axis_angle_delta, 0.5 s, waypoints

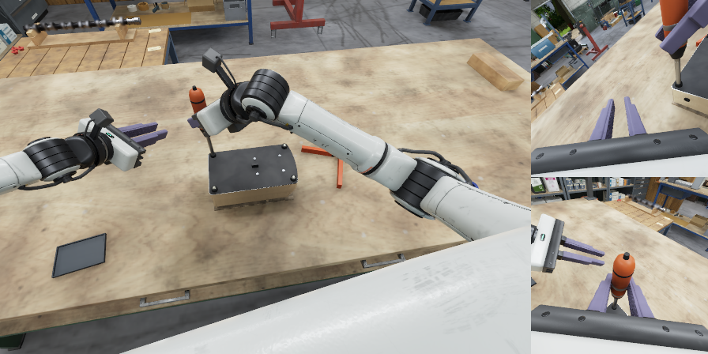R 612 7 970, 66 44 -61, 55 -84 -1, 32. L 669 127 908, 70 -50 -51, -70 -64 -32, 22. Base. Head -16 55. Camera 139 -20 1356, 56 -16 -81, -28 -96 0

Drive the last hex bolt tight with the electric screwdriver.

right position: 0.0 0.0 -0.5; rotation: -0.44 0.87 -0.20 0.3; gripper: 0.0
left position: 0.0 0.0 -0.1; rotation: -0.29 0.95 0.13 0.5
base: 0.0 0.0 0.0
head: 0.1 0.0
